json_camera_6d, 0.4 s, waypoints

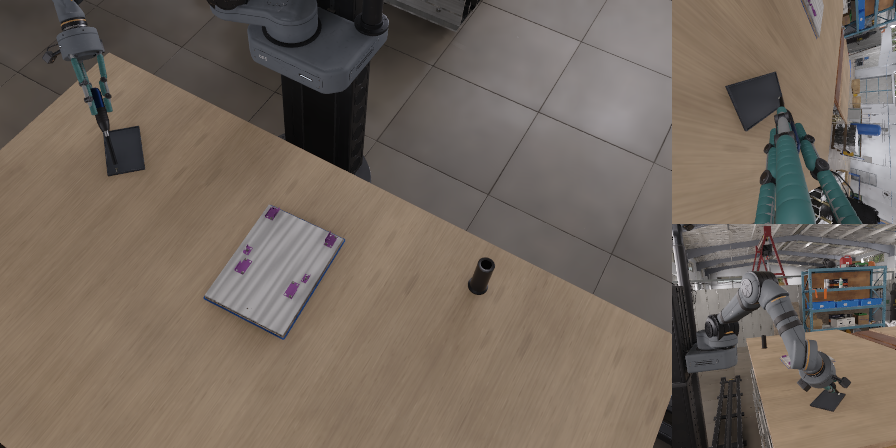R -605 -294 1800, 26 96 11, 60 -7 -80, 30. Base. Camera 1475, 2 -54 -84
{"arm": {"position": [-0.605, -0.294, 1.800], "rotation": [0.758, -0.271, 0.593, 0.599, -0.071, -0.797], "gripper": 0.030}, "base": [0.000, 0.000, 0.000]}

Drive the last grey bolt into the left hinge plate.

{"arm": {"position": [-0.595, -0.295, 1.836], "rotation": [0.841, -0.085, 0.535, 0.512, -0.196, -0.836], "gripper": 0.010}, "base": [0.000, 0.000, 0.000]}
